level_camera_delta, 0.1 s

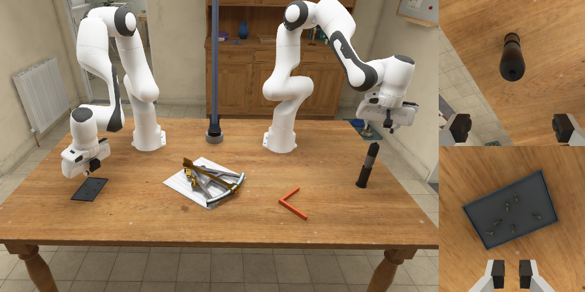R -528 710 938, -18 98 11, 51 0 86, 14. L 661 543 1021, 0 100 -1, -94 0 35, 79. Camera 822, 1 53 85, 100 -1 0

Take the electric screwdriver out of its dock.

R500500500 L497512494
